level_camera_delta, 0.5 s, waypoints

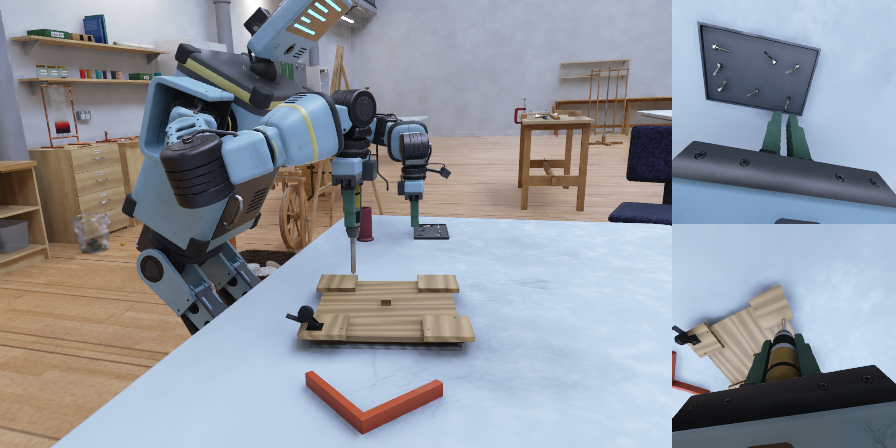R 23 228 954, -2 100 1, 31 0 95, 30. L 204 342 1356, 1 100 0, -19 0 -98, 9. Base. Camera 385, -1 24 97, 100 4 0

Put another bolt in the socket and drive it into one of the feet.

R500511500500500500471 L500500500500500500501 B500500500
